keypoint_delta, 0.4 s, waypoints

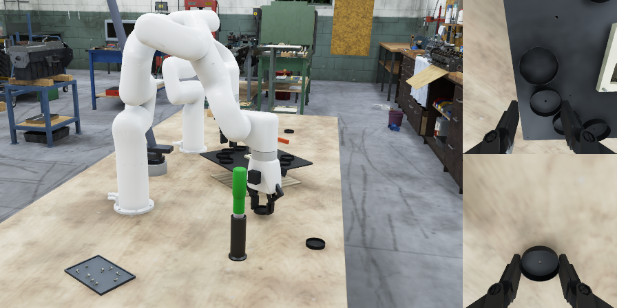R 104 555 1287, 0 100 0, 74 0 -67, 51. L -3 462 1690, 1 100 -1, 53 -1 -85, 57. Camera 596, 1 29 96, 100 -2 0

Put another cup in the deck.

R498429560506499495492500507 L502485643486501491508500512
